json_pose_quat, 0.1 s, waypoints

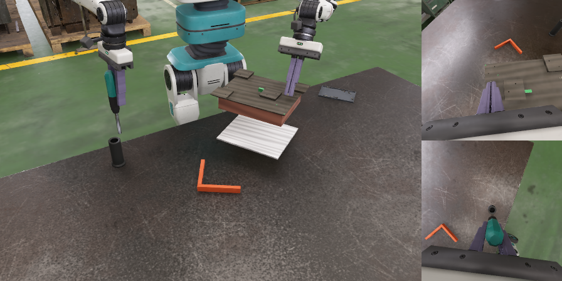R 464 -488 234, 2 -8 -100, -97 -26 1, 27. L 611 31 218, 32 -38 -87, -76 -65 0, 2. Base. Camera 1482 -617 802, -74 32 -59, 39 92 0
{"right": {"position": [0.464, -0.488, 0.234], "rotation": [0.027, 0.793, -0.608, 0.031], "gripper": 0.027}, "left": {"position": [0.611, 0.031, 0.218], "rotation": [0.107, 0.877, -0.407, 0.233], "gripper": 0.002}, "base": [0.000, 0.000, 0.000]}

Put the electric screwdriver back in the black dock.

{"right": {"position": [0.464, -0.487, 0.236], "rotation": [0.026, 0.793, -0.608, 0.032], "gripper": 0.000}, "left": {"position": [0.610, 0.032, 0.218], "rotation": [0.106, 0.875, -0.411, 0.232], "gripper": 0.000}}
